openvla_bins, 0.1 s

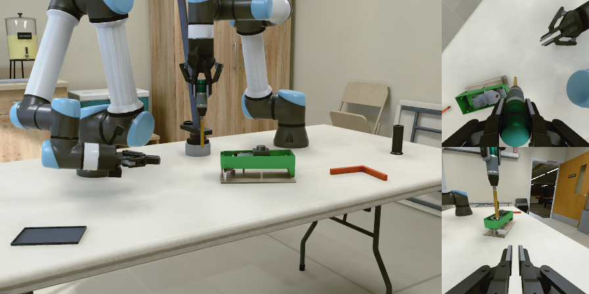R -202 37 1440, 96 6 29, 27 20 -94, 10. L -58 -176 1505, 1 98 21, -97 -5 24, 33. Camera 452, 0 -98 -21

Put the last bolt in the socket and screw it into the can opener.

128 128 128 128 128 128 30 139 125 142 128 128 128 70
